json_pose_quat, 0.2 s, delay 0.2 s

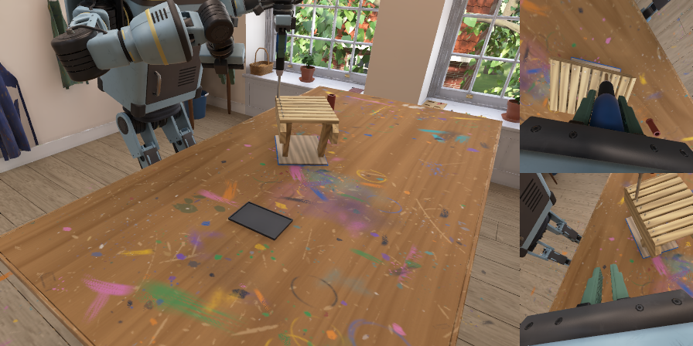R 446 -130 317, -31 54 -78, 87 50 0, 15. L 435 164 349, 0 -1 -100, -60 80 -1, 36. Base. Camera 1076 -859 563, -50 71 -50, 81 58 2
{"right": {"position": [0.446, -0.130, 0.317], "rotation": [0.285, -0.472, -0.818, -0.165], "gripper": 0.015}, "left": {"position": [0.435, 0.164, 0.349], "rotation": [0.003, 0.313, -0.950, 0.004], "gripper": 0.036}, "base": [0.000, 0.000, 0.000]}

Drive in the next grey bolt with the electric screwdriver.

{"left": {"position": [0.440, 0.168, 0.345], "rotation": [-0.001, 0.313, -0.950, 0.002], "gripper": 0.000}}
